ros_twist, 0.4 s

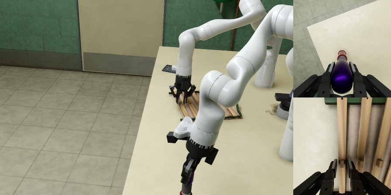R 524 7 45, 0 0 -100, -96 -26 0, 26. L 493 723 188, 18 -7 -98, -34 -94 1, 36. Camera 543 1535 884, 9 -87 -48, -99 -12 3

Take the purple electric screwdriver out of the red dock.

right_twist: {linear: {x: 0.001, y: -0.015, z: 0.057}, angular: {x: 0.00, y: 0.00, z: -0.02}}
right_gripper: {position: 0.010}
left_twist: {linear: {x: 0.000, y: 0.000, z: 0.000}, angular: {x: 0.00, y: 0.00, z: 0.00}}
left_gripper: {position: 0.000}
